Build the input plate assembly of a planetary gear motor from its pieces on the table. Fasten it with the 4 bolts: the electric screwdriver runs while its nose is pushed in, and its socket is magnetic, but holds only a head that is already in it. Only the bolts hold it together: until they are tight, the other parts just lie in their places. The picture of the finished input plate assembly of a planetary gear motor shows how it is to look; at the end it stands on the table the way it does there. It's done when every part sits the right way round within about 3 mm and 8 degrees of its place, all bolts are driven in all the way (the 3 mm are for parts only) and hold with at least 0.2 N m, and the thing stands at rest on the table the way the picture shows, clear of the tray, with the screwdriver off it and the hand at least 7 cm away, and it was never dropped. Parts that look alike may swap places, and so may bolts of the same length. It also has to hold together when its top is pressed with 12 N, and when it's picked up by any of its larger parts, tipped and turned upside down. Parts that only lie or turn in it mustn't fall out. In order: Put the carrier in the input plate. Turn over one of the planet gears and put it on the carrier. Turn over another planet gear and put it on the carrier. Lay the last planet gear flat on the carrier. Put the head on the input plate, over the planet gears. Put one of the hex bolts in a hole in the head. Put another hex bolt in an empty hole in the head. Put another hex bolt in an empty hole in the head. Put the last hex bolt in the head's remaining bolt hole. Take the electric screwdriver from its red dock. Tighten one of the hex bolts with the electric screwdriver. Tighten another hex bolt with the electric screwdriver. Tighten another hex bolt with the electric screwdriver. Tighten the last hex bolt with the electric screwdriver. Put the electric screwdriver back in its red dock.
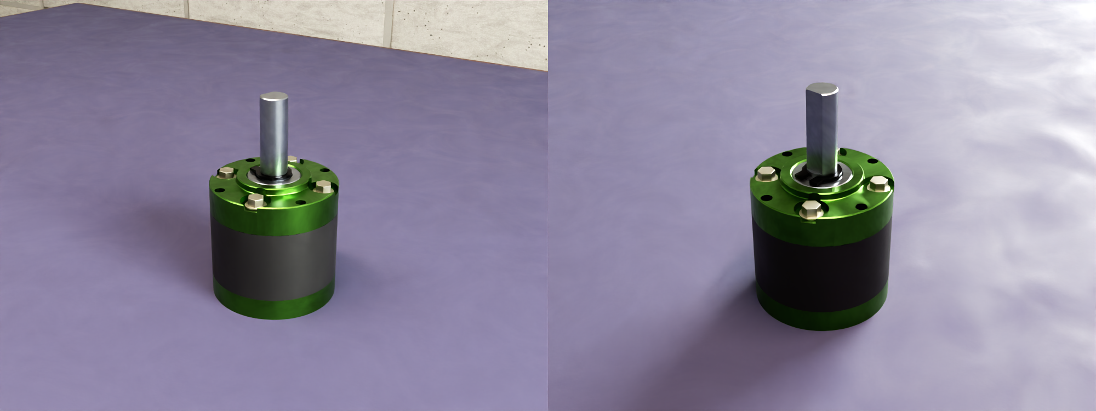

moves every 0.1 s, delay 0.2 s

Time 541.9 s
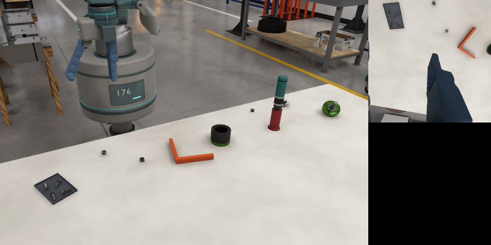C530 R454576436500600500590500544090e440461516

R500499501
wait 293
B498503500
B493511500
R501498503 B486523500
B478535500
B472545501
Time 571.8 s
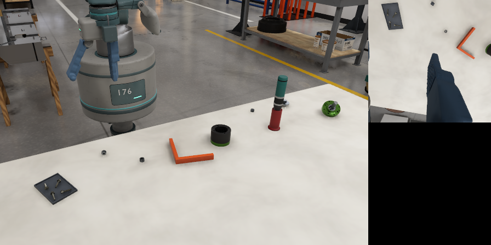C530 R455576439501600500590499544090e441461518

B468552501
B466555500
B467554500
B469550501
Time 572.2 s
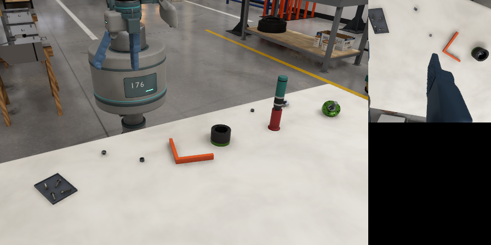C530 R468575458500600500589500545090e452460535

B473544501
B478535500
B486523500
B494510500
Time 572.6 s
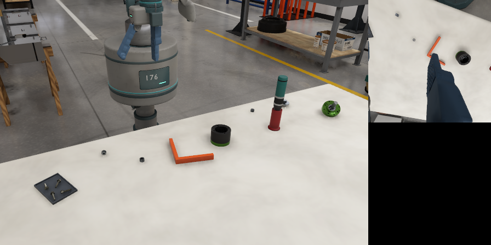C530 R480575478500600500589500545090e465461555

hold
hold
hold
hold
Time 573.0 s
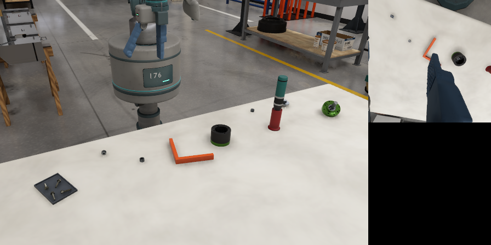C530 R483576481500600500589500545090e468461561

hold
hold
hold
hold
hold
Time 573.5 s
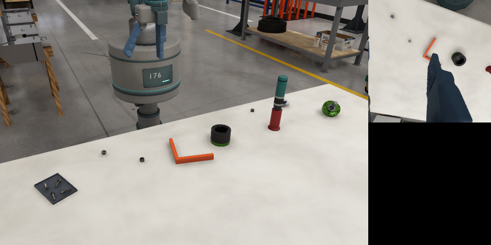C530 R482576482500600500589500545090e468461561

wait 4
R501499502
R506498505
R513498509500499500500
R523503515501497500500
R531510521501495499460
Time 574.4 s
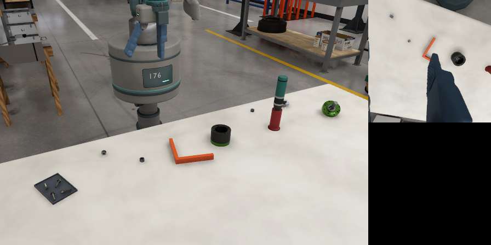C530 R484575482500600500589500545090e469460562

R538516526501493499460
R542518528502492498460
R544520529502492498460
R544521529502492498476
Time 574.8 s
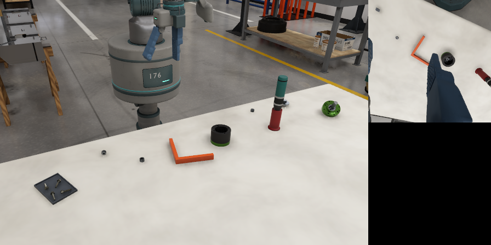C530 R497580490501600501586499552071e473460563

R544520529502491498500
R543520528503490498500
R542520527503489498500
R543520527503489497500
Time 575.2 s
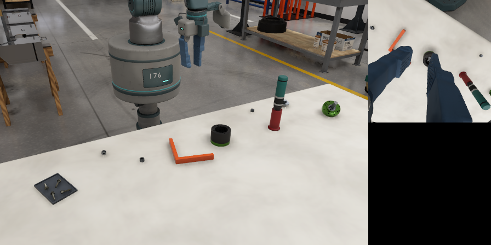C530 R516589501502600505579496562032e481462563

R544520527503489497500
R544520528503489497500
R544521528503489497500
R543521529503489497500
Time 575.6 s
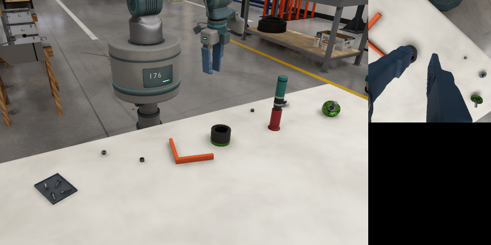C530 R534598512503600509568491573032e491466561

R543522528503488497500
R544521528503488497500
R543520528503489497500
R541519529503489497500
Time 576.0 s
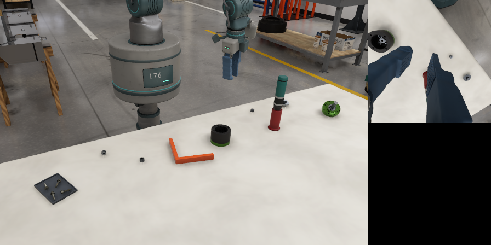C530 R552607523504599514555487582032e503471560

R541520528504489497500
R542520527504488497500
R543521526503489497500
R542521526503489498500
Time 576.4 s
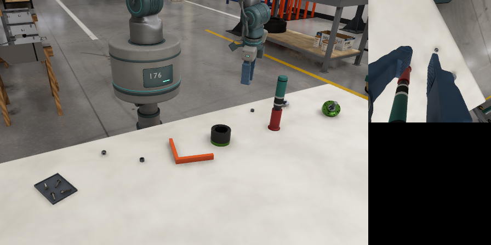C530 R570616534504598519541481589032e516479561

R542521527503489498500
R543521527503490497500
R542522527502490497500
R541522527502491497500
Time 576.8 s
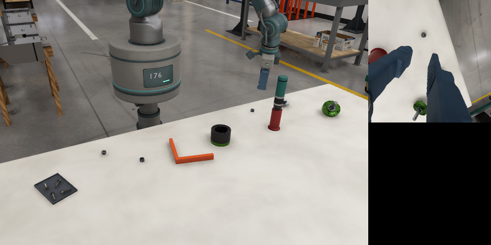C530 R588625545502597523526477594032e529490563

R541522527502491497500
R541521527503492497500
R538520525502493498500
R534519523502494498500
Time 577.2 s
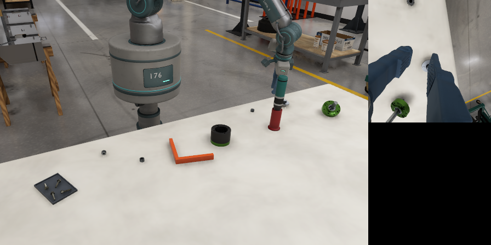C530 R605635556502597526513474596032e541503567

R529517519501495498500
R524515515501496498500
R517513510
R510511507
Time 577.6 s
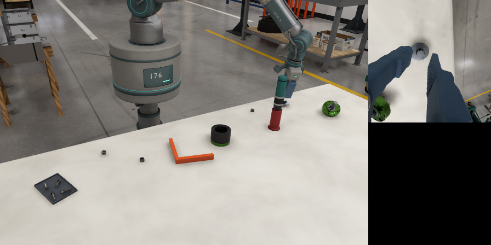C530 R619643565500596528504472596032e550517571

R504506503
hold
hold
hold
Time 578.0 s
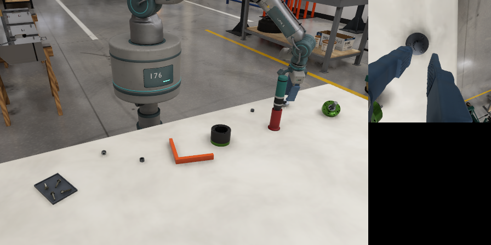C530 R623647567501596529503471596032e553525573

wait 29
R498499500500500500492
R494501498
R490503496500499500500
R489505496
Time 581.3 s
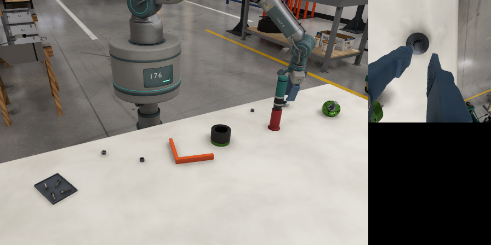C530 R623647567501596529503471596032e553525573

R491506497
R494507498
R497508499
R499507500
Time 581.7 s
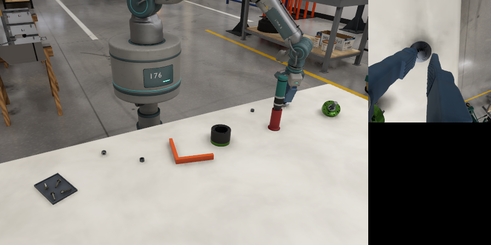C530 R620650565501596529502471596024e552524571

R499505500
R499501500500500500500
hold
hold
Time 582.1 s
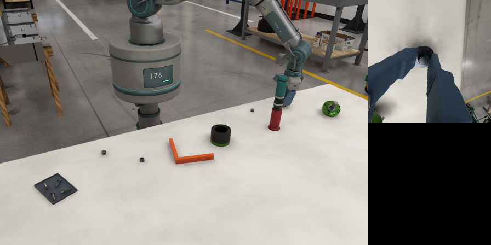C530 R619653565501596529502471596023e553527571

R499500501500500500487
hold
hold
hold
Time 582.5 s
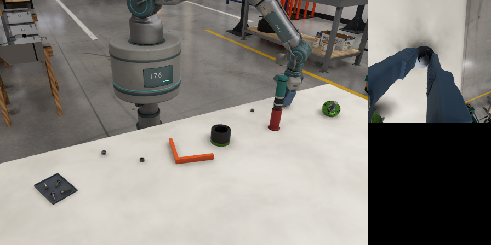C530 R619653564501596529502471596023e553527571

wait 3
R499498501
R499496501
R499493501
R499491500
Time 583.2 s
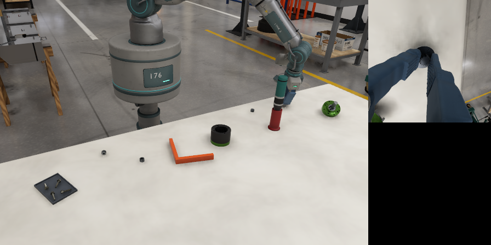C530 R619653565500596529502471596017e553527571

R498489500
R498489501
R499491501
R499495501
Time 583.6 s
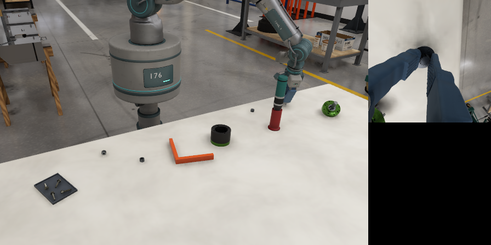C530 R619650565501596529502471596017e552525571

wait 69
R498497500
R493491499500502500500
R486486497500504500500
R475482494500508500500
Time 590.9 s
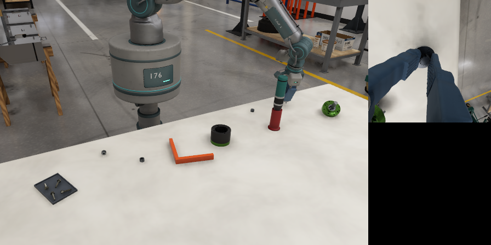C530 R619649565500596529502471596017e552523571

R466482490500512500500
R458481487501517499500
R455482486501519500500
R455484485500520500500
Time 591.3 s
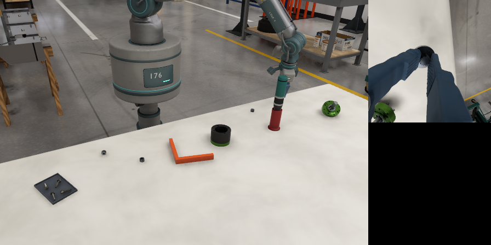C530 R611643562504596528513471595017e547512569

R458487484500520501500
R460491482500520500500
R463493479500519500500
R466495477500519500500
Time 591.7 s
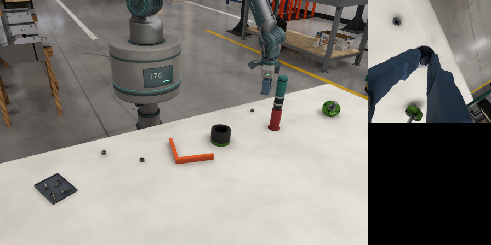C530 R593637556513596527538470587017e536497565

R469495476500520500500
R470496475500520500500
R471497474500520500500
R472497473500520500500
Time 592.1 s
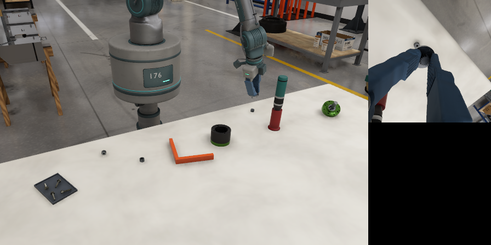C530 R579635547520595523561470573017e527491559

R473497473500520500500
R473497473500520500500
R473497472500520500500
R473498471500520500500
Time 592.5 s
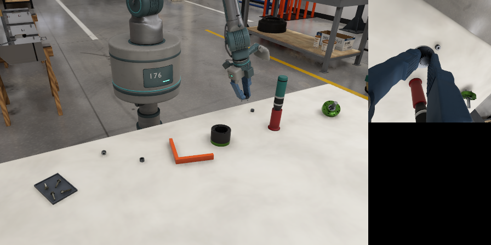C530 R568634537526595517579469552017e519487553

R474498470499520500500
R475499468499519500500
R475498466500519500500
R476499464500520500500
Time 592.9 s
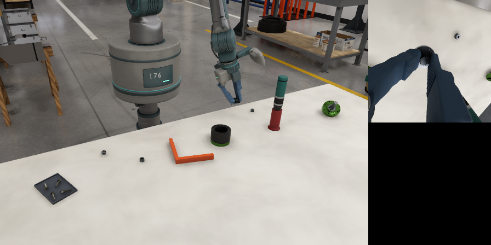C530 R557634525530595509591469528017e512485548

R478499462500521500500
R480499459499520500500
R483498455499520500500
R485499454499518500500
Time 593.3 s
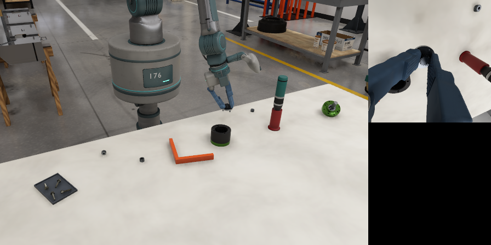C530 R547634510532595500595468501017e505486542

R488500456500516500500
R491502462499513500500
R493505469499510500500
R495508480499506500500
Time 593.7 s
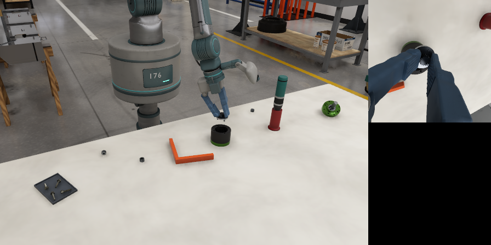C530 R541634491531595492592468477017e499489536

R496509489
R498505496
hold
hold
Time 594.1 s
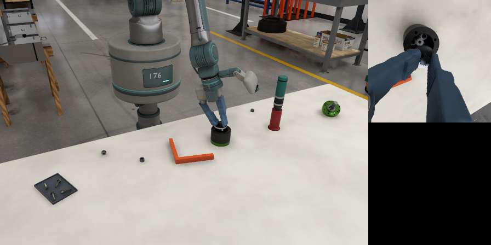C530 R538638482530595489589468468017e498493531

R499499502
hold
R499499501
hold
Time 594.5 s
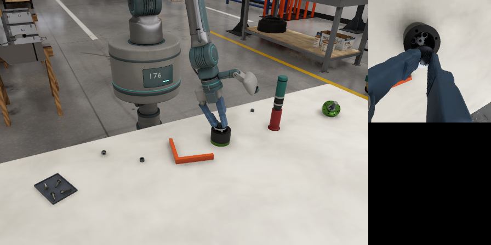C530 R538638481530595489589468468017e498494531

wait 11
R500499502
R502500507500501499500
R504501512
R503504512
R501507508
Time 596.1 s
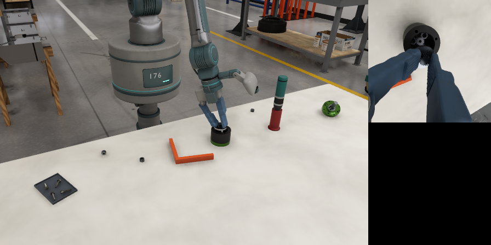C530 R539638482530595489589468467017e498494531

R500509504
R500507502
R500503501
hold
